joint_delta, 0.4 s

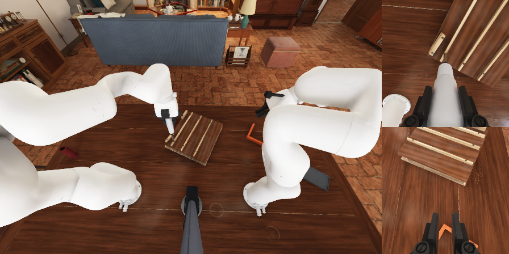R joints -93 -24 58 128 48 97 40, 415 -354 250, 0 64 -77, 100 0 0, 17. L joints 16 -26 17 136 9 69 33, 342 122 258, 0 -1 -100, 7 -100 1, 34. Camera -87 2 799, 59 2 -81, 3 -100 0

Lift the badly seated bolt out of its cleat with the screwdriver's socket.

L499500504494495507506466
